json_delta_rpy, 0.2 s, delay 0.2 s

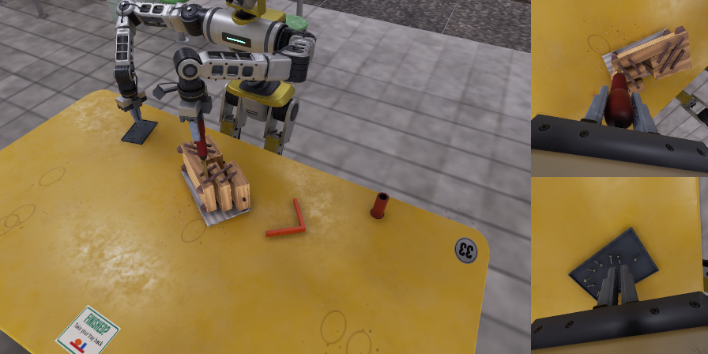R 315 -387 53, 0 0 -100, -99 17 0, 6. L 538 130 348, 1 -1 -100, -94 -34 0, 34. Base. Camera 1148 668 1008, -60 -32 -73, -47 88 0

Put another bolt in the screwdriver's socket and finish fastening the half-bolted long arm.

{"right": {"position": {"x": -0.3, "y": 1.0, "z": -11.3}, "rotation": {"roll": 0.0, "pitch": 0.1, "yaw": -0.2}, "grip": 0.07}, "left": {"position": {"x": 0.7, "y": -1.1, "z": -3.6}, "grip": 0.00}}
